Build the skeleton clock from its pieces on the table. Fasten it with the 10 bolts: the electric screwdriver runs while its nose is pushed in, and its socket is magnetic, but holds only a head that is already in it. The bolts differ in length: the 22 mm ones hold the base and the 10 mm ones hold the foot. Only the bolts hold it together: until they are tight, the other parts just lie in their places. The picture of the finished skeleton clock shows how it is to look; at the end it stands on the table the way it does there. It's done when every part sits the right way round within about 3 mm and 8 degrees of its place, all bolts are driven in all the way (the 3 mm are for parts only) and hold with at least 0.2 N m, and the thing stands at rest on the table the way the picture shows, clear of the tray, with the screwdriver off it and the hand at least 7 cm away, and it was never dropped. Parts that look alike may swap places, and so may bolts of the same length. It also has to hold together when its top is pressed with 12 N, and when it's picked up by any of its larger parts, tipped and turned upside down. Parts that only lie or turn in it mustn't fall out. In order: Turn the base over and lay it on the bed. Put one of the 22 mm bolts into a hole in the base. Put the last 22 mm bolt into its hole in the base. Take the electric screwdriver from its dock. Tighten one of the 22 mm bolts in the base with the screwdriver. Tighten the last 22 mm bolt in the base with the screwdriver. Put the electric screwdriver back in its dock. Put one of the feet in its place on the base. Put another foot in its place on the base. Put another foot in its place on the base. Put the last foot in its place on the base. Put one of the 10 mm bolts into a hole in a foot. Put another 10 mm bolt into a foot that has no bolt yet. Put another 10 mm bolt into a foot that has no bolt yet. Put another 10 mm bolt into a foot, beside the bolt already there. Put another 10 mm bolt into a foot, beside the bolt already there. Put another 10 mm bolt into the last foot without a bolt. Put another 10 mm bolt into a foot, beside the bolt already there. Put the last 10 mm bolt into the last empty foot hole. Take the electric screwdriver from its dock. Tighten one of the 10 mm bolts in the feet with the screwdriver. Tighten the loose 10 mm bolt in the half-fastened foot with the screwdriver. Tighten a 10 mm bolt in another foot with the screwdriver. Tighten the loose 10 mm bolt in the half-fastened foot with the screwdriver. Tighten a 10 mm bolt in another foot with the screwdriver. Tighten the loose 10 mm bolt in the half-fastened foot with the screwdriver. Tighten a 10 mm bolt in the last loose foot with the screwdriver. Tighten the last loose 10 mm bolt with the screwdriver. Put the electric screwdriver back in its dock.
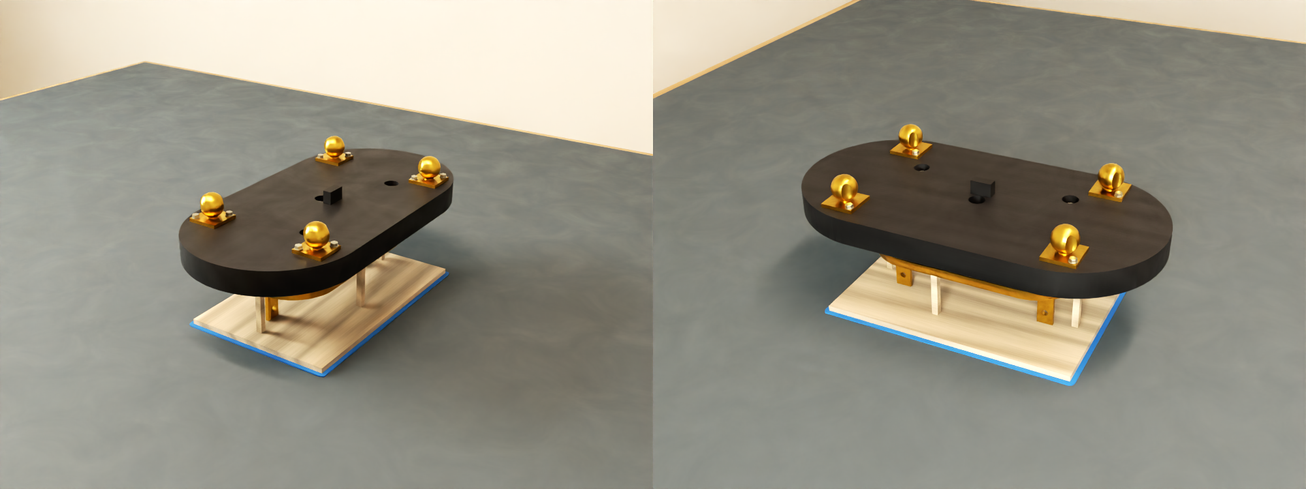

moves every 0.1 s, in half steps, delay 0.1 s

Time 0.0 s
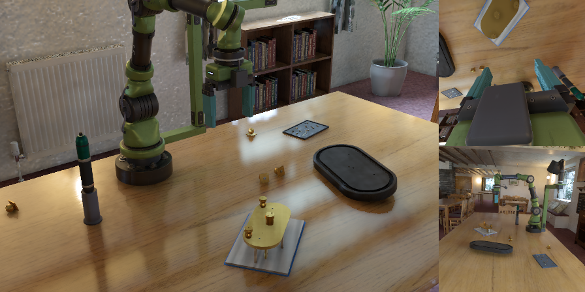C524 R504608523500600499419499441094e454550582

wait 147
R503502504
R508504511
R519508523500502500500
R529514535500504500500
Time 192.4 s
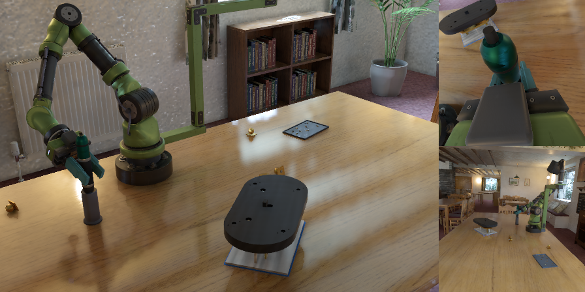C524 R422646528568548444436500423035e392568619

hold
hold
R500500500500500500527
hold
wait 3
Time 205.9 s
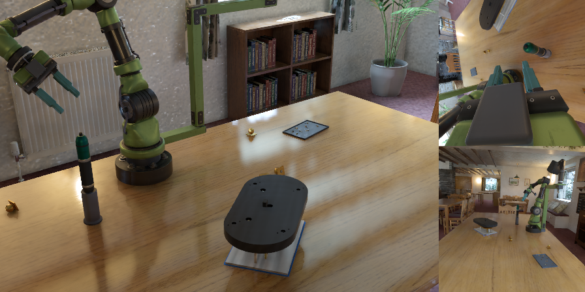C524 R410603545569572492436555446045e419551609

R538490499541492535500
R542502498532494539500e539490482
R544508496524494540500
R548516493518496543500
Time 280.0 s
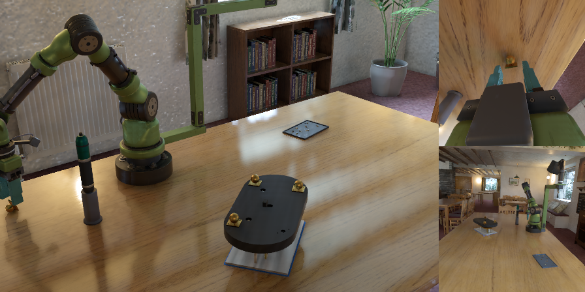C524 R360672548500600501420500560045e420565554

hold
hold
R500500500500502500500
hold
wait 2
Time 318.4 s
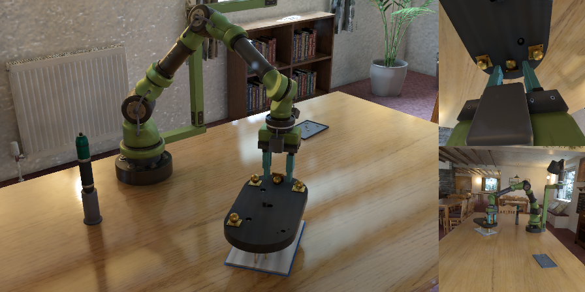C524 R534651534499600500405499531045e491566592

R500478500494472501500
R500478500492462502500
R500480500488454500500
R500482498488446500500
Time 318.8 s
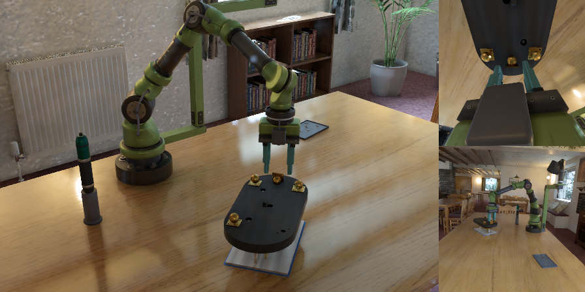C524 R534646534500600496401500511045e487563593

R500486498487442498500e462476493
R500488498487440496500
R498490498487442496500
R500492500487442494500
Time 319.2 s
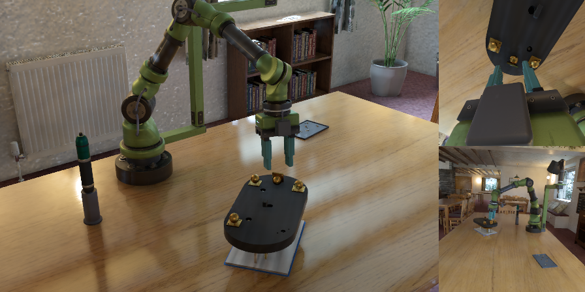C524 R534643533505599486405500468045e480558592

R500492498488442492500
R500492498490442492500
R500494498490442492500
R500498498492440489500
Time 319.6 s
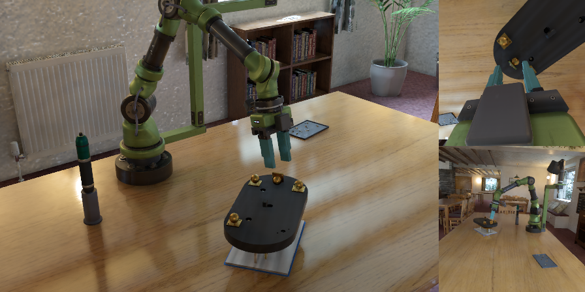C524 R533641533517597482428500430045e471554591

R500498498493440487500
R500498498493442487500
R500498500496442489500
R500500500498440488500
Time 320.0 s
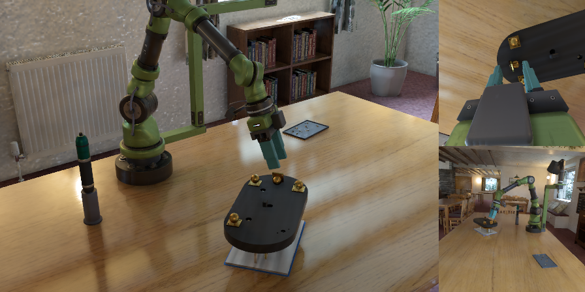C524 R533641532532594488466500406045e465552588

R500500498499440486500
R500502498499440486500
R500502500501440485500
R500502500504440487500
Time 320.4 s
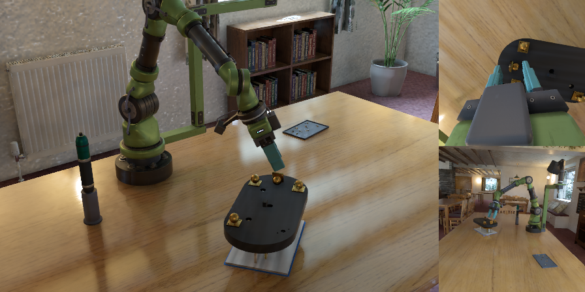C524 R533641532543590504510500401045e463553582

R498506498504440487500
R498508498506440487500
R500508498508440488500e527532448
R500510498508440490500
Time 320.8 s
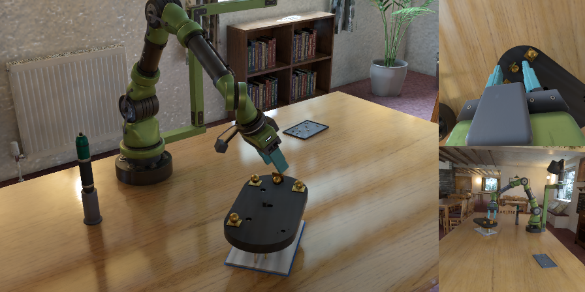C524 R533642532544585528553500415045e466557571

R500510498508442490500
R498510498509444492500
R498512498509452494500
R500512500509462494500
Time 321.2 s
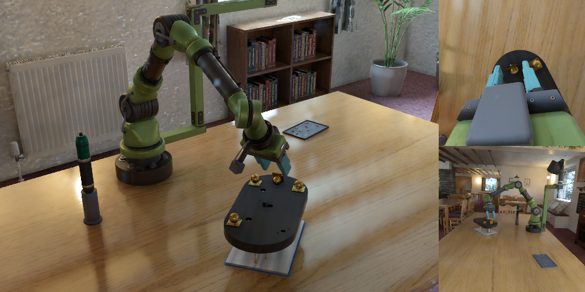C524 R533644532532580551584501446045e472566559

R500508500506472497500
R500506500504482497500
R498502498502490498500
hold
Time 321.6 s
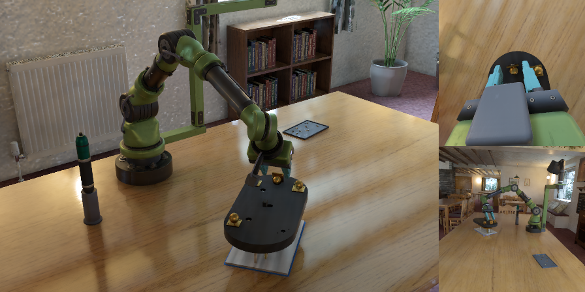C524 R533646532521577561594500467045e475573552

R500500500
hold
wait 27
R500502500
R502510500
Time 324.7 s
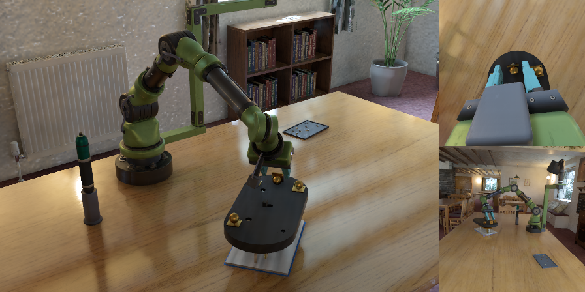C524 R533646531520577561595500468045e475573552

R502518500
R502520500e497512486
R502520500502500500500
R500516498
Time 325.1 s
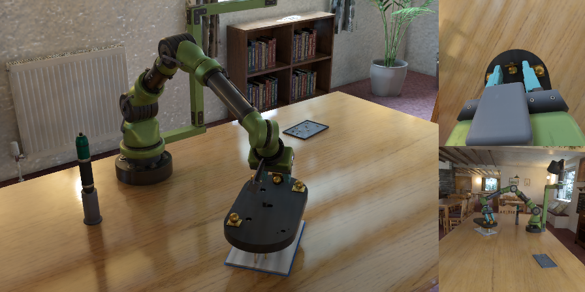C524 R533650531520576561595500469045e475575551

R500508500
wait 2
R500500500500500500460
R500500500500500500460
R500500500500500500460
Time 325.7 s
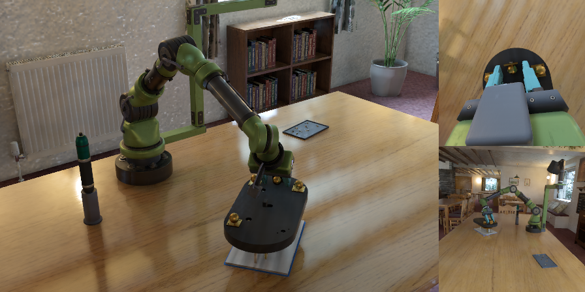C524 R533651531521576562595500468045e475576549

hold
hold
R500500500500500500471
hold
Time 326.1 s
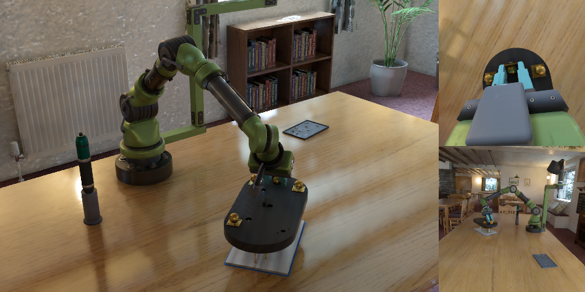C524 R533651531521576562595500468027e475576549

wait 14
R500498500
R500494500
R500488498498500500500
R499482494494500503500
R500476488489500504500
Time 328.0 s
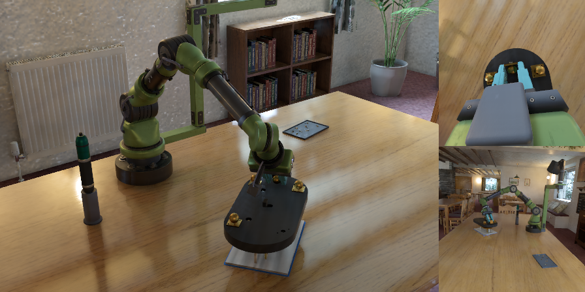C524 R533651531520576562595500468027e475575550

R500472480479500506500
R500474467469500510500
R500476457460500514500
R498478449452500517500
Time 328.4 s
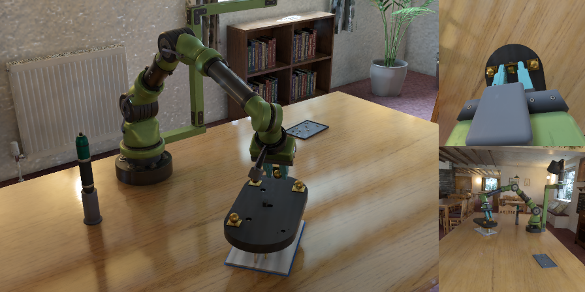C524 R533645526516586549595500468027e475571554

R495480444447500518500
R495486444445500519500
R497490443445498519500
R499494443445498519500
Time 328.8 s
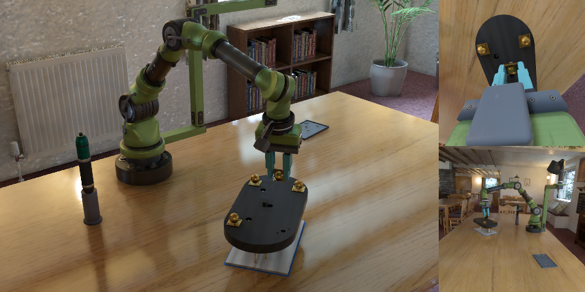C524 R532640515504599512595500468027e477567562

R499494443443500519500
R497498443443500519500
R497502442445500519500
R495506442445500519500
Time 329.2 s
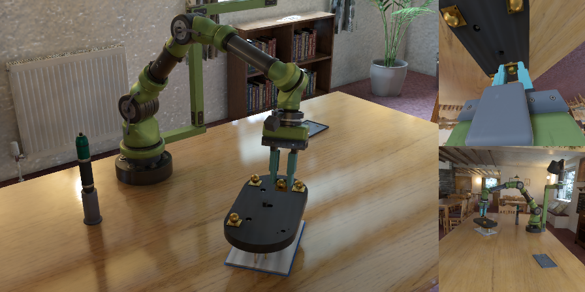C524 R532639502490595469595500469027e482566570

R495508444445500519500
R497514443445500519500
R498518447447500518500
R498520456454498515500
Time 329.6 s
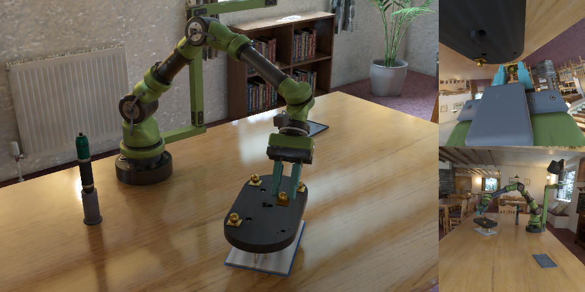C524 R532641489478572434595500469027e491570576

R498522466463500511500
R499524474473500509500
R499524482481500506500
R498520490
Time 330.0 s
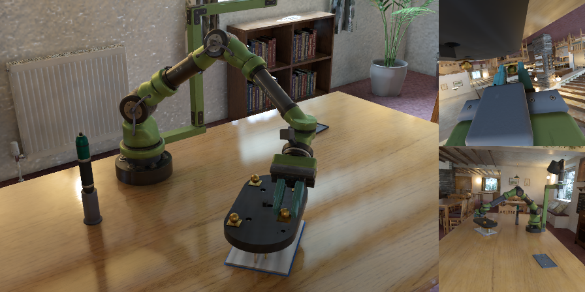C524 R532645481473548417595500470027e502580580

R500516498
R498510498500500502500
R498508500
hold
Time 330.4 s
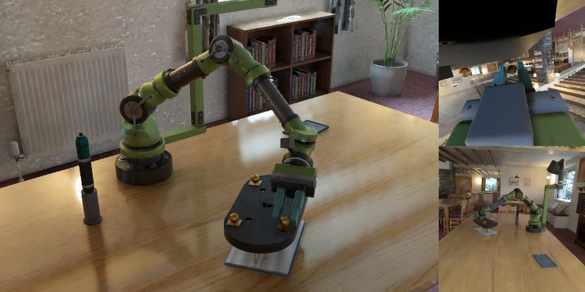C524 R531649480473545415595500470027e504584580

hold
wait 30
R500502500
R500502500498502500500
R498504500
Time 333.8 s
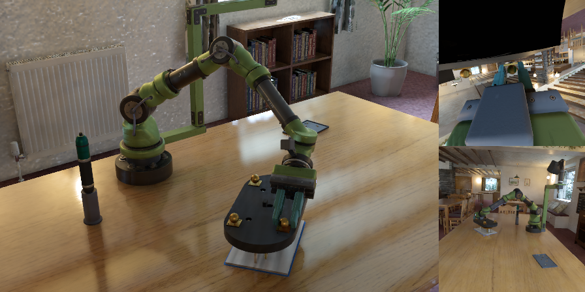C524 R531650480472545415595501469027e504584580

R498506500
R500506500
R500506500
hold
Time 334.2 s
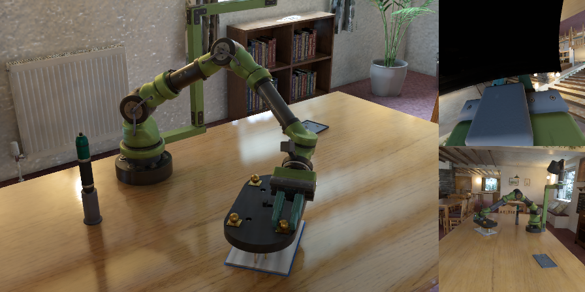C524 R531651480472544415595501469027e505585580

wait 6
R500502500500500500514
R500502500500500500509
hold
hold
hold
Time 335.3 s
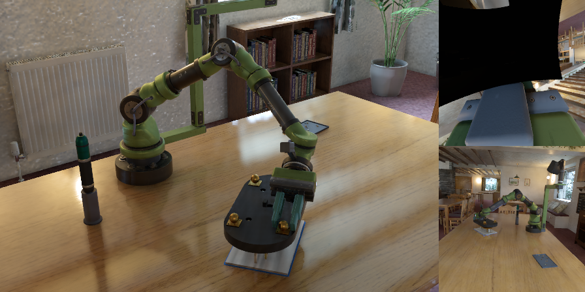C524 R531651480471544415595500468035e505585580

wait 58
R500500500
R500498500
R500494500
R500486500
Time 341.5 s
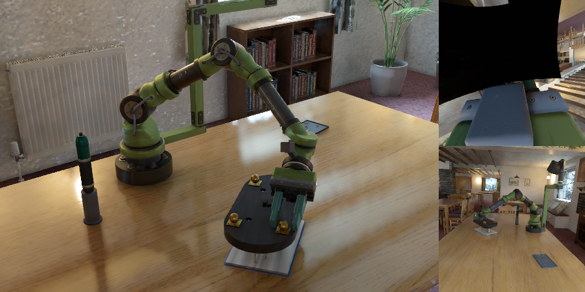C524 R531651480472544415595501469036e505585580

R502482502
R507480505500498498500
R516478511502494500494
R528482521504490499500
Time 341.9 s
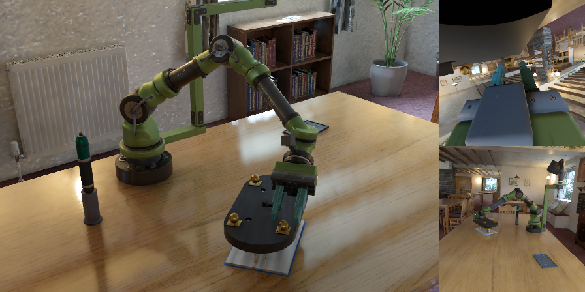C524 R532647481473544414595500470036e504583581

R541486535506486499500e494482523
R556492550510480498504
R567498562512474498500
R575502571512472498500
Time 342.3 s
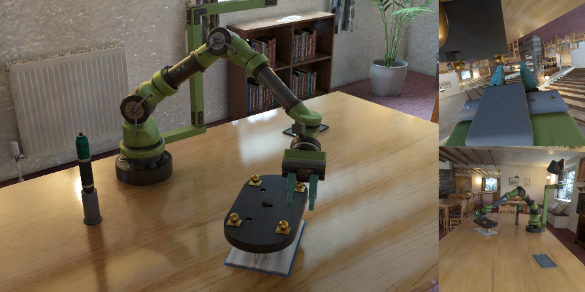C524 R543644490485549414598500483030e502579585

R577502575512472498500
R574502575512470500500
R570502578512470500500
R565508583513470502500
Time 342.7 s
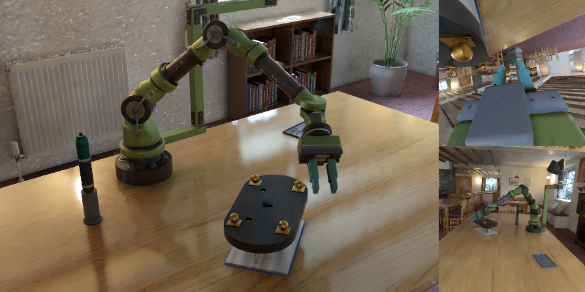C524 R559645507504557418600500505030e500575590

R562510588513470502500
R557510587513470502500
R555510587513472504500
R552510592513472504500
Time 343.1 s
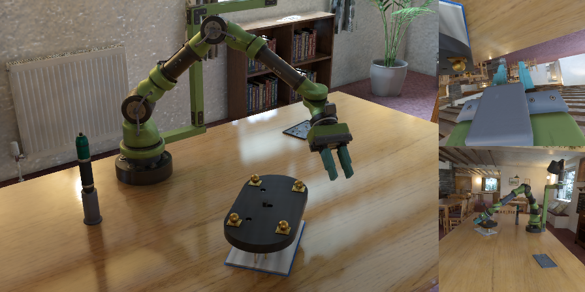C524 R572646526521564426596500527030e498572594

R549508595513470504500
R543510596511470504500
R539512598511472506500
R536516601511470506500e498498500
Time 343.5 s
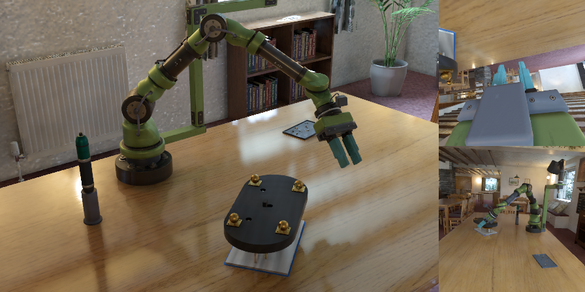C524 R583649547533571438588500548030e496571597

R534516601511470506500
R529516600512472508500
R528518603510472508500
R524516603510470508500
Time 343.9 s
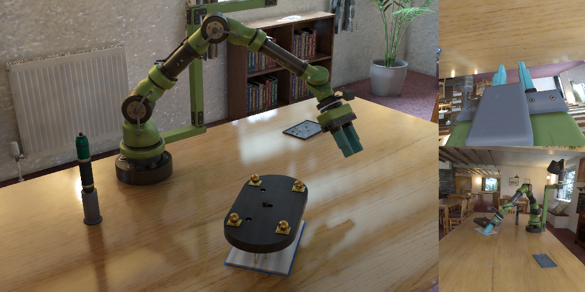C524 R590652570541578453575500566030e497571597

R518516604510470508500
R514516603508472509500e510510500
R510516604508472509500
R505516601508472509500
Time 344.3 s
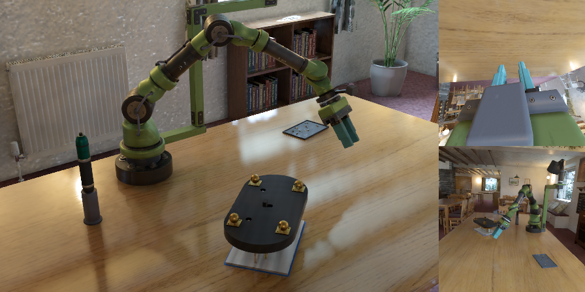C524 R593656593545583467559500581030e499573599

R502516604506472511500
R498518604506472511500e517520505
R494518605506472511500
R489520604504472511500e518524507
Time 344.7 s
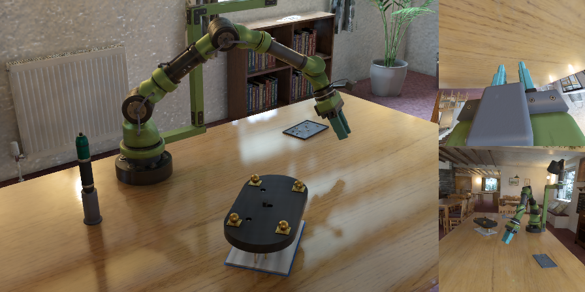C524 R593659616543588481540500592030e502577601

R484520605504472511500
R481520601504472511500e520530508
R477522602504472511500e523536506
R476524596502472510500e524542508
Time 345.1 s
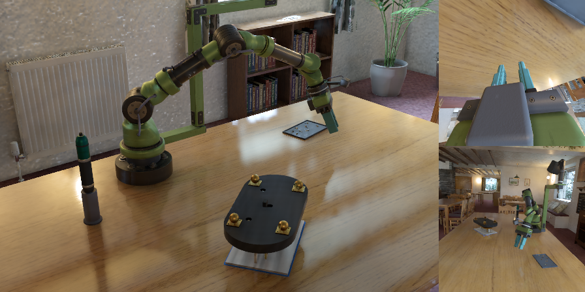C524 R590664639538592492520501598030e506583604

R472524597502472510500e525546514
R467524594502474512500e520544521
R468522586502476510500e517542525
R473518572500480508500e514542522
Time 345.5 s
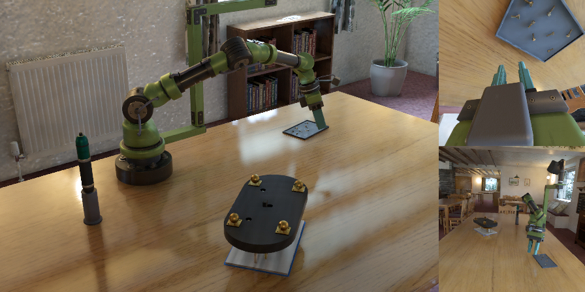C524 R583669660531595500499500600030e511592607

R478514557499484506500e512538518
R485510540501490504500
R490506522501494504500
R496504509e504510501
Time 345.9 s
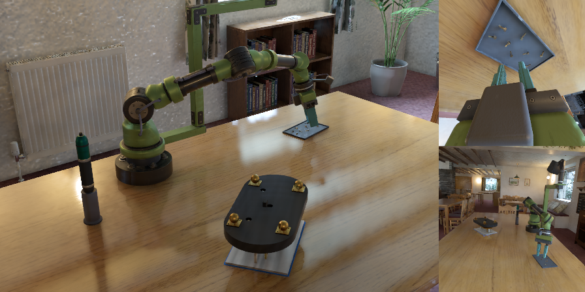C524 R579672671527596503489500599030e513600612

hold
hold
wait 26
R500500500500500500481
hold
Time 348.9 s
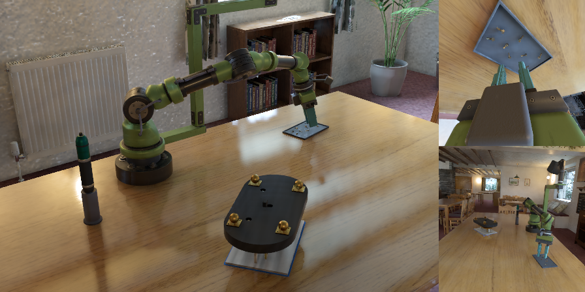C524 R578672671526596503488500599030e514601612

hold
hold
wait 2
R500502500
R500506500
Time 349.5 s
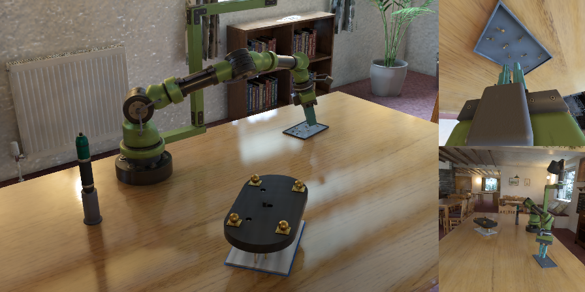C524 R578672671526596503488500599011e514601612

R500512498
R497518496502502500500
R497518496
R500516498500502500500
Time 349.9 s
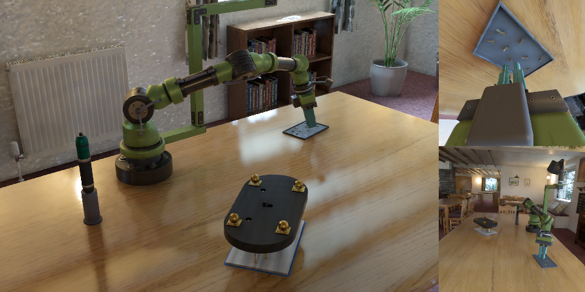C524 R578674671526596503489500599011e514602611

R502512500
R502508500
hold
hold
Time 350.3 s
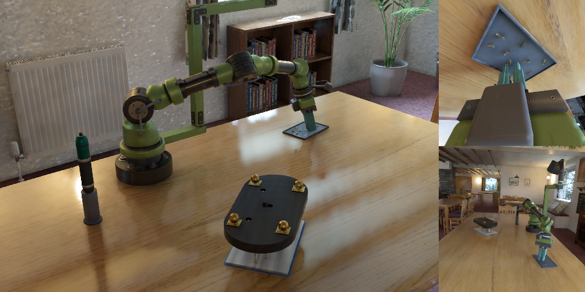C524 R578677671526596503490499599011e514603611

R500500500500500500489
hold
hold
hold
hold
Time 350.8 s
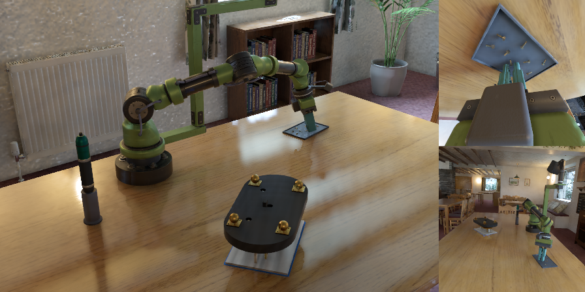C524 R578677671526596503490500599007e514603611

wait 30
R500498500
R500496500
R501492496
R502486487500500498500
